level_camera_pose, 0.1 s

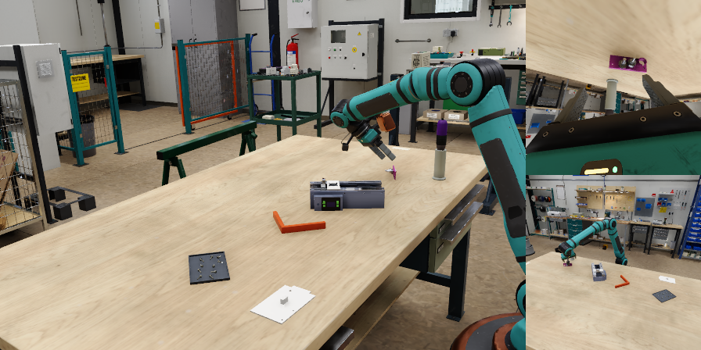R 433 512 1787, 68 73 -9, -11 23 97, 98. Base. Camera 1361, -1 30 95, 100 5 0
R608628697568573491489523597098 B500500500

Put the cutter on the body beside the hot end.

R615633702574567488512504599101
